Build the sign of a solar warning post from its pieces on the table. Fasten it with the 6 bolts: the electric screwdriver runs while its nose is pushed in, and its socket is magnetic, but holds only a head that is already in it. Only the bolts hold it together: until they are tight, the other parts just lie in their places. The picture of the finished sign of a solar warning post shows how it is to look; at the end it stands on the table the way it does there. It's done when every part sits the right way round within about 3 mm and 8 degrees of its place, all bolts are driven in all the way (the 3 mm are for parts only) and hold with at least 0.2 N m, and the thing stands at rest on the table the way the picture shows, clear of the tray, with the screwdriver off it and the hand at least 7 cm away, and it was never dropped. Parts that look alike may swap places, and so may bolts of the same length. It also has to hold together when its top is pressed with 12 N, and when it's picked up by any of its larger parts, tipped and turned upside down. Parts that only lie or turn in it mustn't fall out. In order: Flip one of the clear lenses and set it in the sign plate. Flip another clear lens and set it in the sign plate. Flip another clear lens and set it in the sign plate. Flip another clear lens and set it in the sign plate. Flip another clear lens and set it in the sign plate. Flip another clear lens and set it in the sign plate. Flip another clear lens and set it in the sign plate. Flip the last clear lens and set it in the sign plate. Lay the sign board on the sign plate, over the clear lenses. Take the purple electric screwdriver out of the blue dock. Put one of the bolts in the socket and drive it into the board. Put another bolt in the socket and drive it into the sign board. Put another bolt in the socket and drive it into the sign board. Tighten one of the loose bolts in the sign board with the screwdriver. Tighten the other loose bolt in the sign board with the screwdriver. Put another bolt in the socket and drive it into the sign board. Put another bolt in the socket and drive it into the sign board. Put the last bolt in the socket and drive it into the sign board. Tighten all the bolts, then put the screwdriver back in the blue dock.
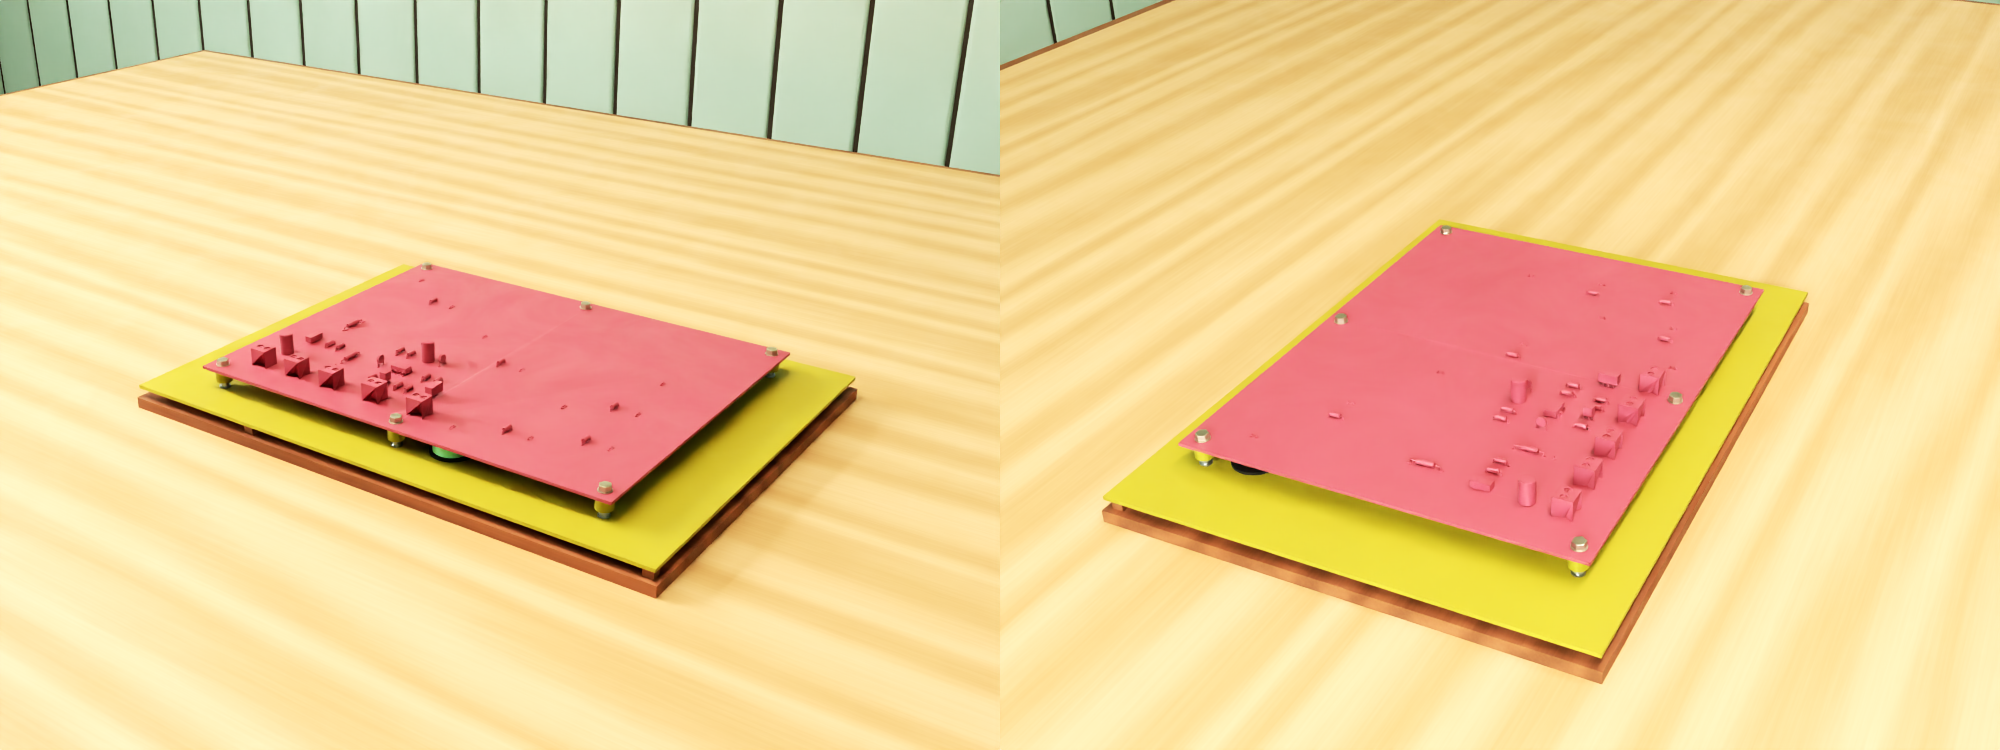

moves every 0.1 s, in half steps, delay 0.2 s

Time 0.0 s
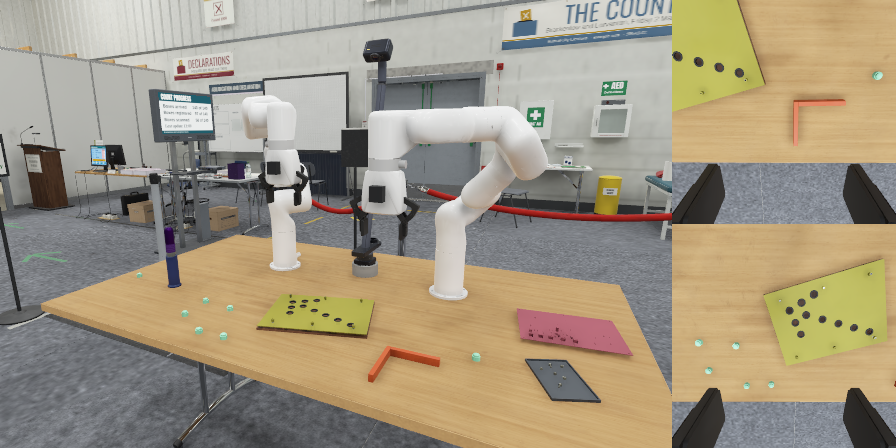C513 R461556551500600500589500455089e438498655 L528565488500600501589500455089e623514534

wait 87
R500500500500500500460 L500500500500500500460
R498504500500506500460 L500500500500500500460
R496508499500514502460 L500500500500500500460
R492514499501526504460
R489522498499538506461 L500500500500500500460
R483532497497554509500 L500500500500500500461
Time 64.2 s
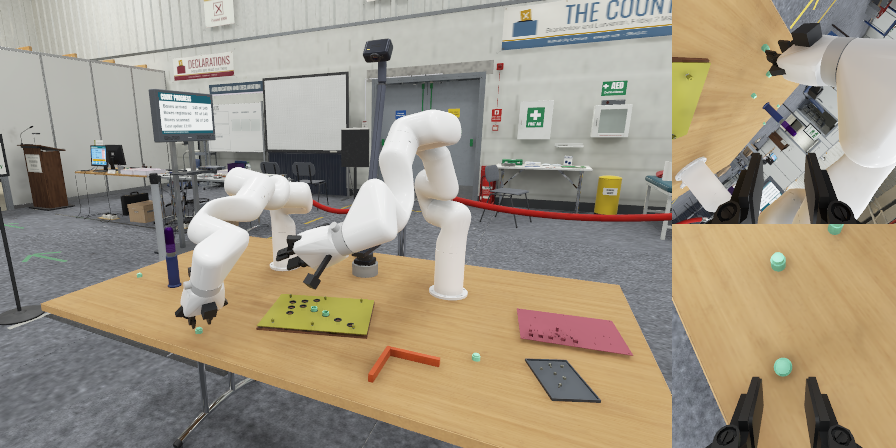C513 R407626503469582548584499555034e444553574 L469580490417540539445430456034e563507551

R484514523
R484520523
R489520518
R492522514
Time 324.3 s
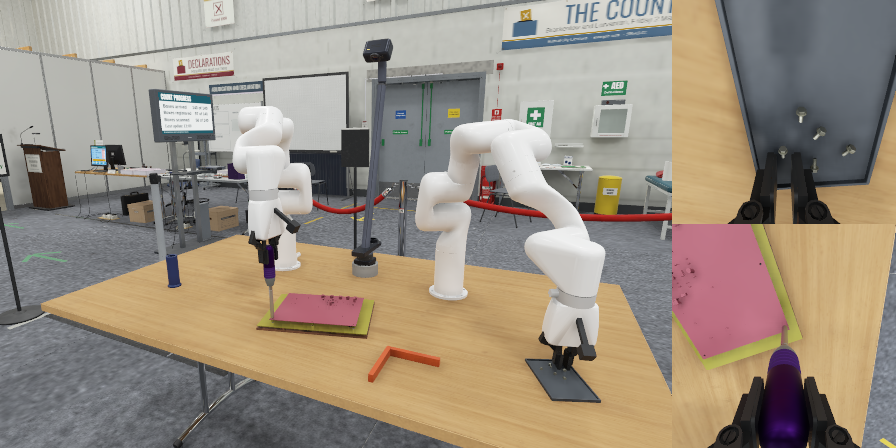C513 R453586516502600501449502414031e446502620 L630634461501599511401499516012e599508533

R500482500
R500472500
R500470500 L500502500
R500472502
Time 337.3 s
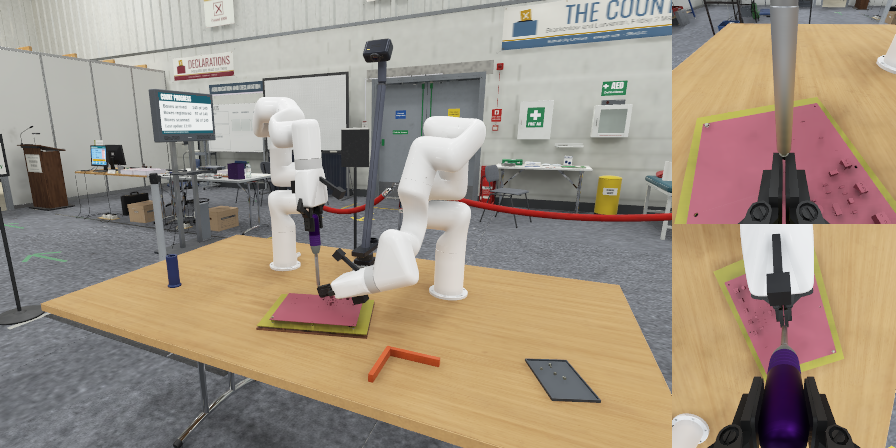C513 R484568533506600498449501414031e450498637 L489618530417536541544500590002e578504544

hold
hold
R500500500
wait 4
L500498500
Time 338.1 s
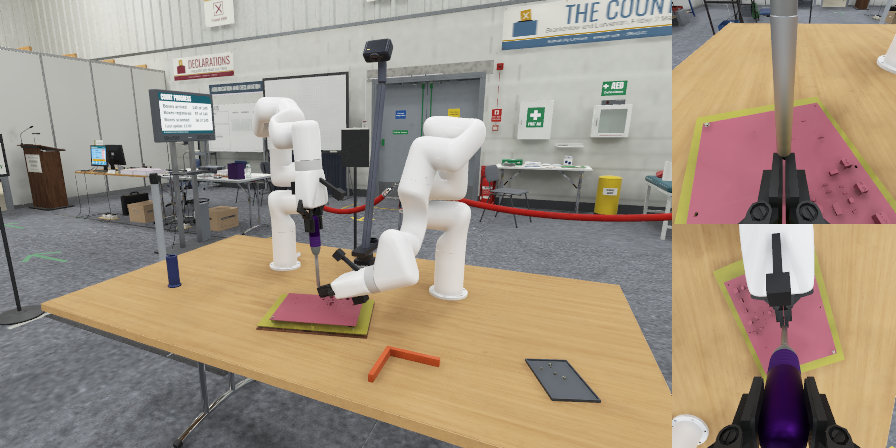C513 R484569533506600498449502414031e450498636 L489618530417537541544500590002e578504544

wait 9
R500500500500506500500
R500500502500520500500
R502498502500534500500
R503498504500540500500
R502498502500540500500
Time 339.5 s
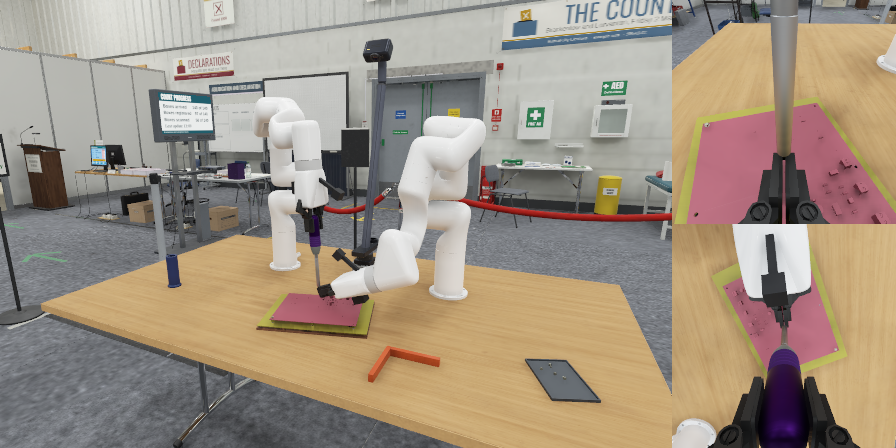C513 R484569533506600497436502423031e450498637 L489618530417537541544500590002e578504544

R503500504500538500500
R502500502500540500500
R503498504500538500500
R502498502500540500500
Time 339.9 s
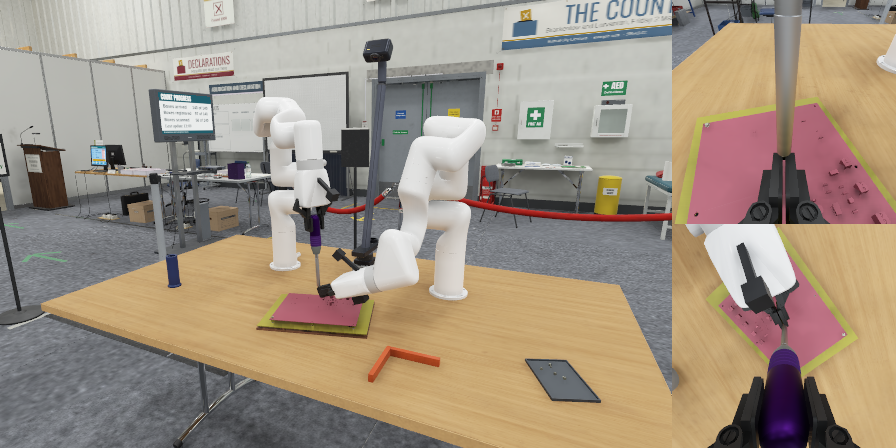C513 R484569534505600496419502441031e450497638 L489618530417537541544500590002e578504544

R502500502498538500500
R502500502500538500500
R502498502500538500500
R502498502500540500500
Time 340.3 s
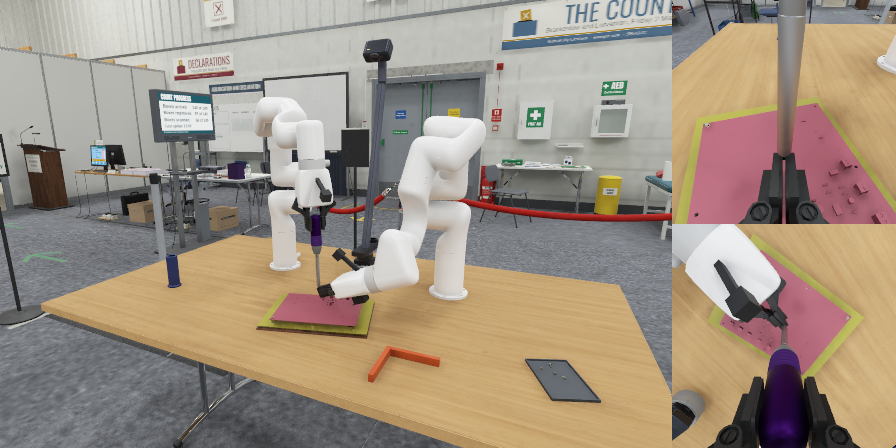C513 R485569534504600495406502465031e451497639 L489618530417537541544500590002e578504544

R504500501500540502500
R504500499500538500500
R502500500500538500500
R502498500500538500500
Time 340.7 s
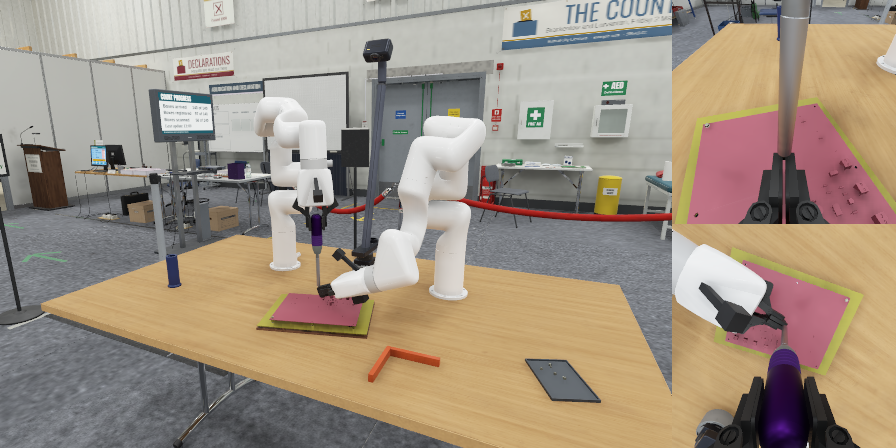C513 R486569534502600494400502493031e451497639 L489618530417537541544500590002e578504544

R504498501498538500500
R504498499500538500500
R504498499500540500500
R504498499500534500500
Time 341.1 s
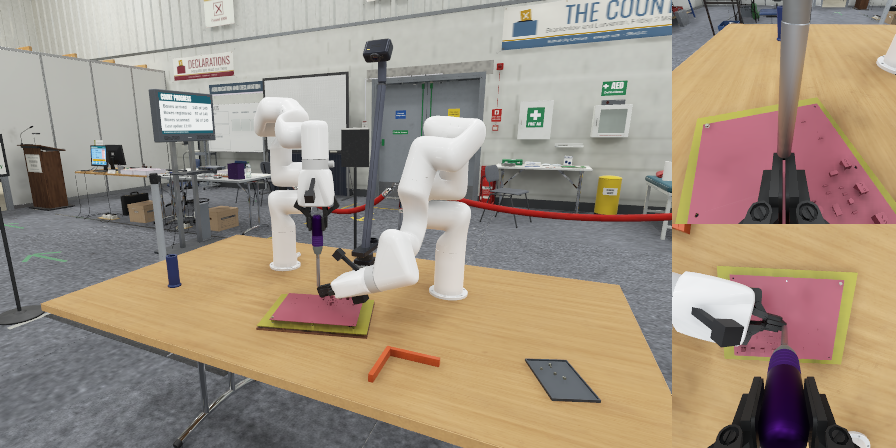C513 R486569534500600494402502521031e451497639 L489617530417536542544500590002e578504544

hold
R502498500500506500500
hold
R500498500500500500500
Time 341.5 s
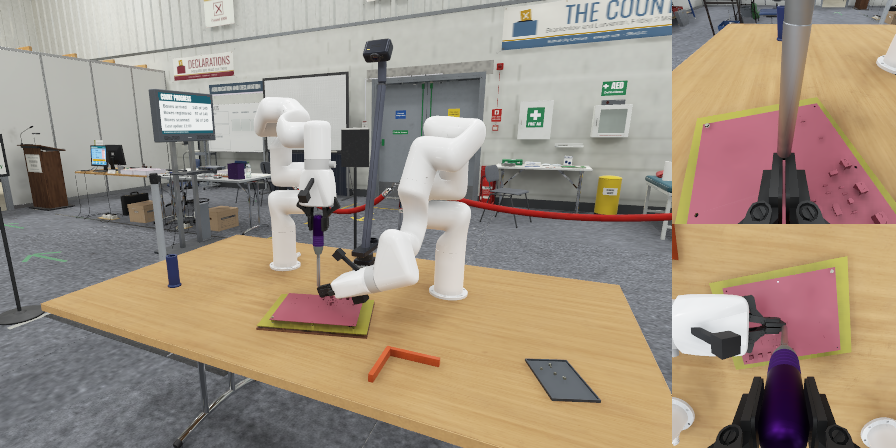C513 R487569534499600494406501535031e451497638 L489617530417536542544500590002e578504544

hold
R500498500
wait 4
L500500500500500500514
L500500500500500500505
hold
hold
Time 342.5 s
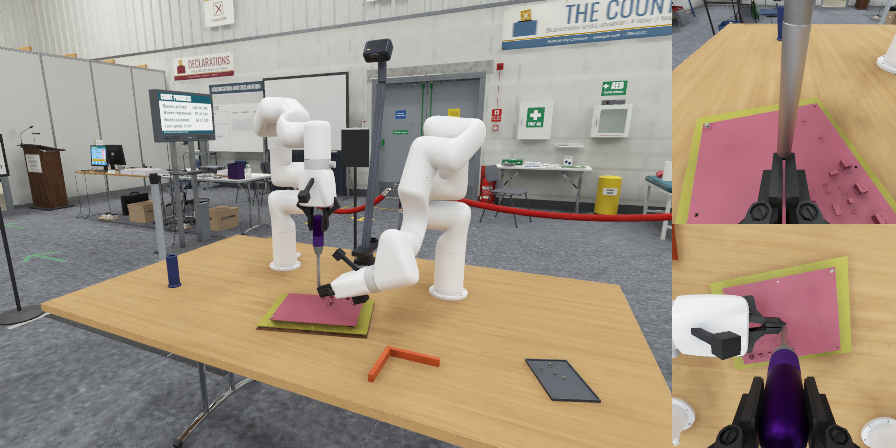C513 R487569534499600494406501535031e451497638 L489617530417536541544500590010e578504544

hold
hold
hold
hold
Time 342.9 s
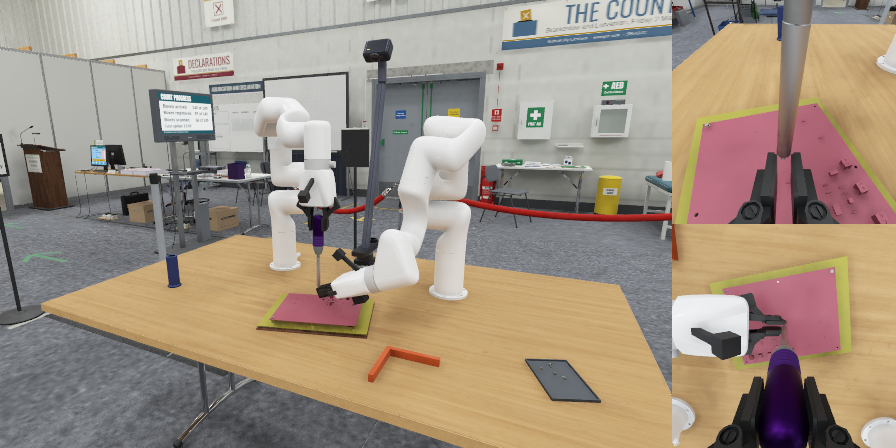C513 R487569534499600494406501535031e451497638 L489617530417536541544500590011e578504544

R500494500 L504500497
R498486500 L509500494
R500478500 L518500489
R500474498 L524498488
R500480500 L522500488
L513500494
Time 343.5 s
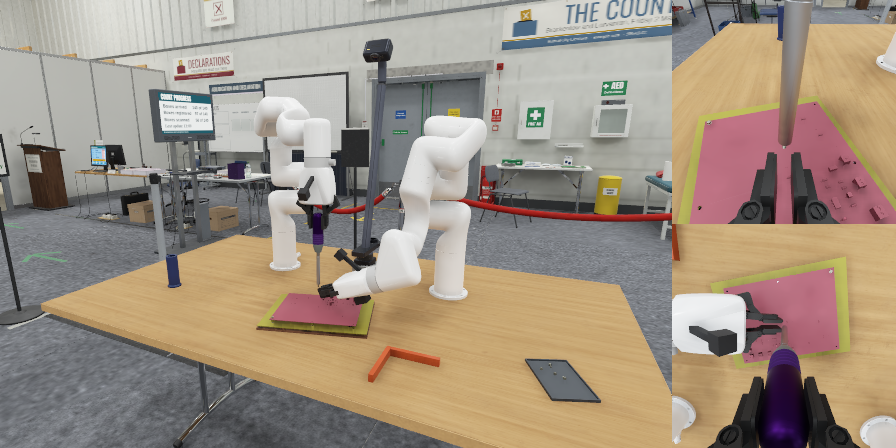C513 R487566534499600494406502535031e451497639 L492617529417536541544500590011e579504544

hold
hold
hold
hold
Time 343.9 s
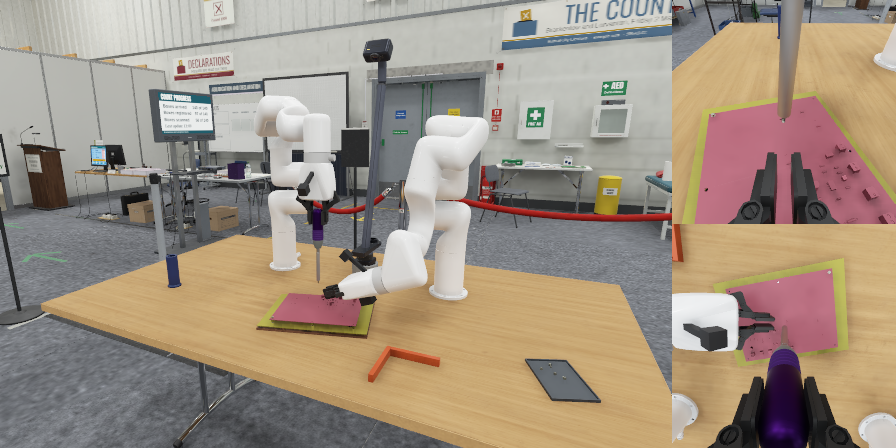C513 R487565534499600494406501535031e451497639 L494617527417536541544500590011e580504544

hold
hold
hold
hold
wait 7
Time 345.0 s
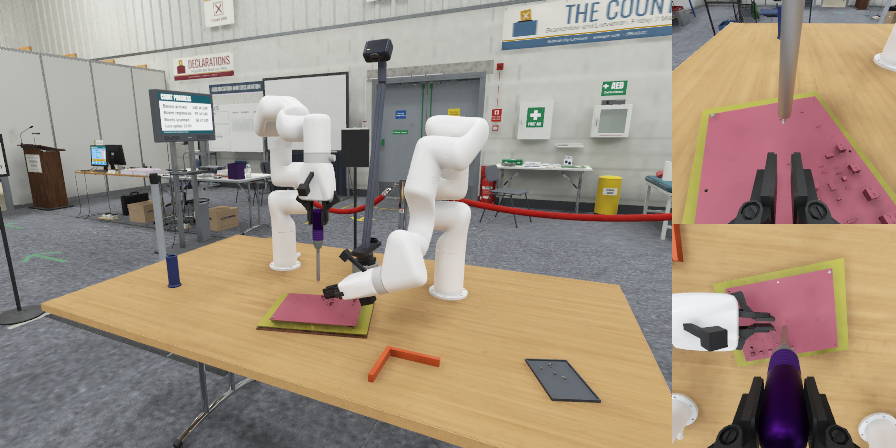C513 R487565534499600494406501535031e451497639 L494617527417536541544500590011e580504544

hold
hold
hold
hold
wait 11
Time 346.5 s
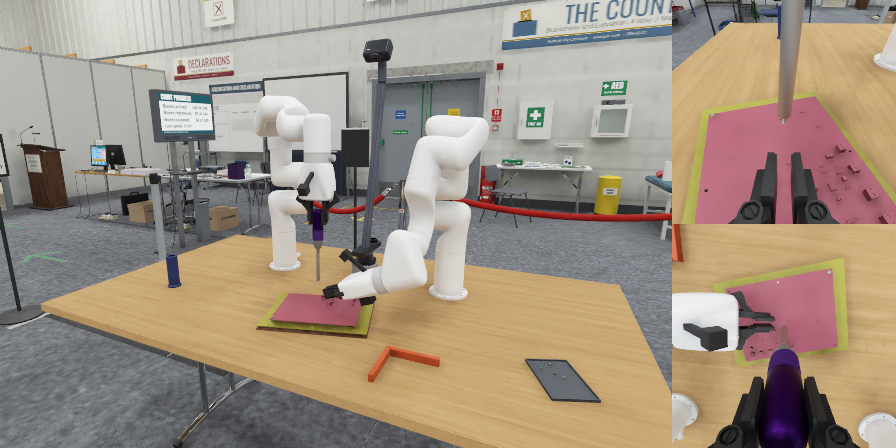C513 R487565534499600494406501535031e451497639 L494617527417536541544500590011e580504544

hold
hold
hold
hold
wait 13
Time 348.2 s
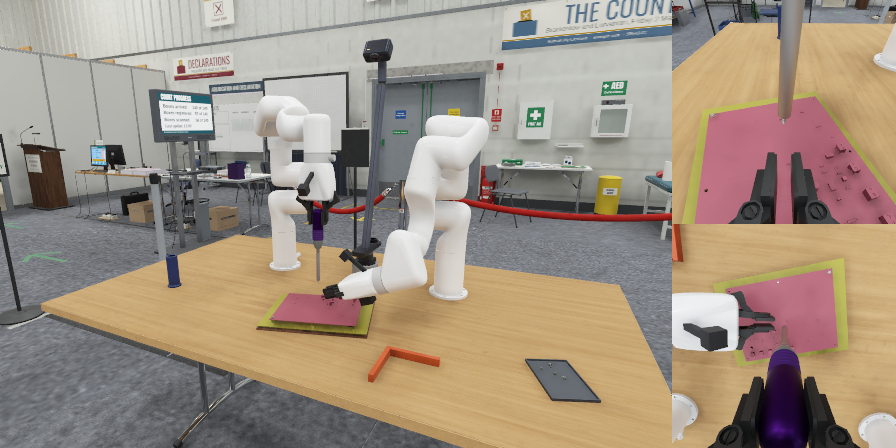C513 R487565534499600494406501535031e451497639 L494617527417536541544500590011e580504544

hold
hold
hold
hold
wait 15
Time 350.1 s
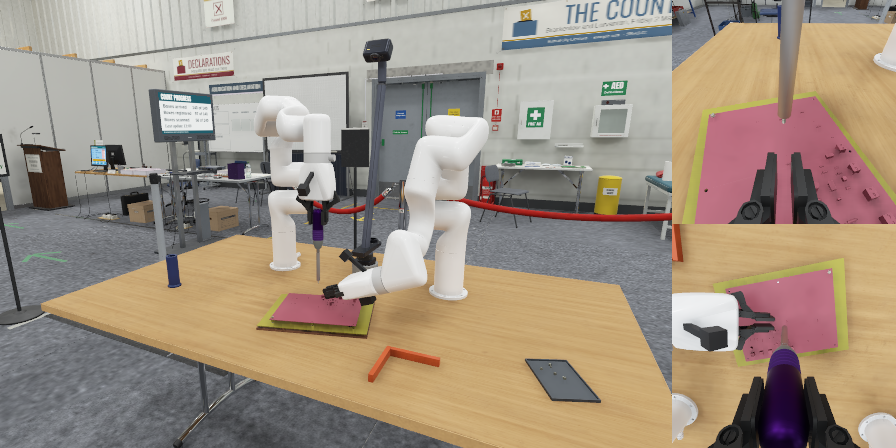C513 R487565534499600494406501535031e451497639 L494617527417536541544500590011e580504544

hold
hold
hold
hold
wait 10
